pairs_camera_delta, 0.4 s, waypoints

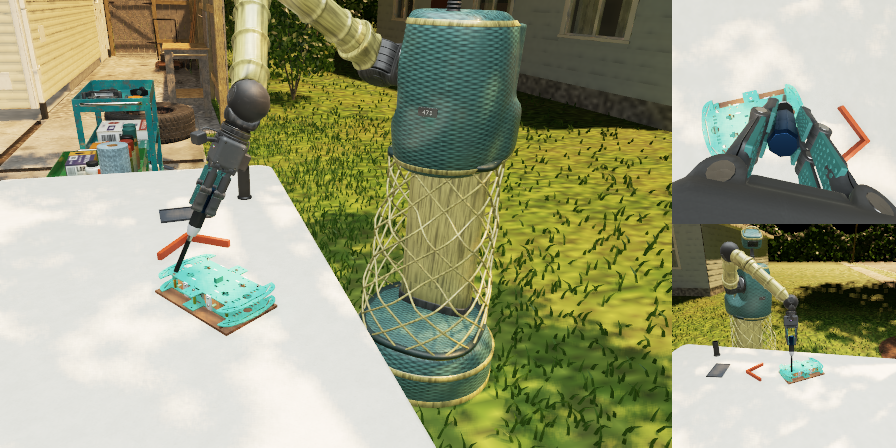R -278 -46 1078, -43 89 16, -37 -33 87, 26. Base. Camera 599, 3 -92 -40

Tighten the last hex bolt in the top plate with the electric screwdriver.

position x=+2 y=-18 z=+2 rotation rx=+3.2 ry=+2.3 rz=-5.1 grip=-26 | base forward=+0 left=+0 turn_left=+0.0
